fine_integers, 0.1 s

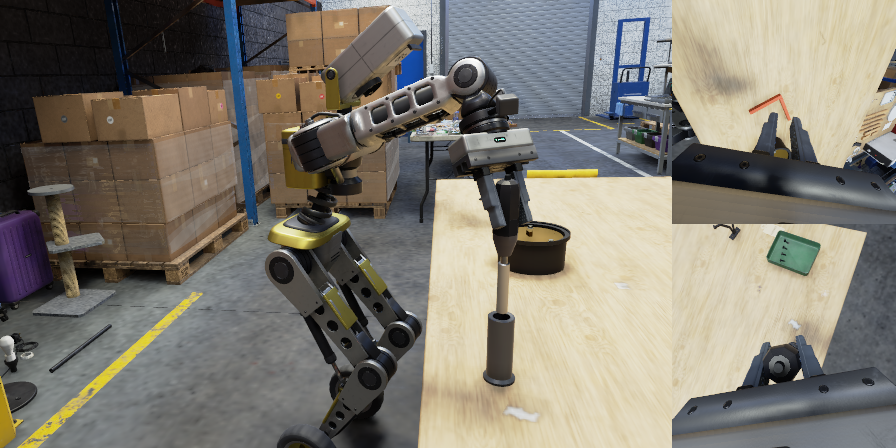R 556 -552 264, 35 -34 -88, -70 -72 0, 34. L 408 299 274, 43 0 -90, 90 0 43, 19. Base. Camera 649 -1258 467, -44 85 -28, 89 45 -6
55634,-55220,26416,26597,-10833,6854,3361,40759,29922,27401,19741,19792,4411,1877,0,0,0

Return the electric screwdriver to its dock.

55585,-55113,23661,26612,-10816,6832,2368,40736,29926,27413,19739,19789,4414,1876,1,-7,-3
